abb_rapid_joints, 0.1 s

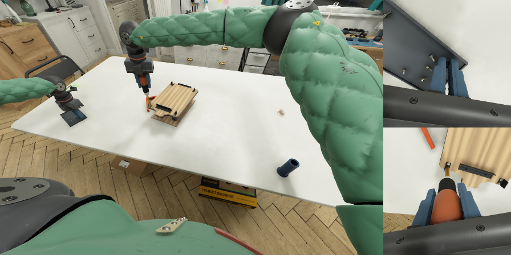R joints 102 -9 -98 80 -76 80 69, 653 389 224, -2 3 -100, 30 -95 -3, 34. L joints 37 95 -60 97 92 -67 4, 543 806 16, 0 0 -100, 2 -100 0, 6. Torso joints 606. Camera 136 29 602, 63 15 -76, 24 -97 1
T_ROB_R: MoveAbsJ [101.9,-9.2,-98.3,79.8,-75.8,80.3,69.4], vmax, fine, tool0;
T_ROB_R: g_MoveTo 34.0;
T_ROB_L: MoveAbsJ [37.5,95.5,-59.8,97.1,91.5,-66.9,4.1], vmax, fine, tool0;
T_ROB_L: g_MoveTo 6.2;
Set_torso [606.4];

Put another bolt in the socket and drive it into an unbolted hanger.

T_ROB_R: MoveAbsJ [102.3,-9.4,-98.5,79.8,-75.9,80.5,70.6], vmax, fine, tool0;
T_ROB_R: g_MoveTo 0.0;
T_ROB_L: g_MoveTo 0.0;
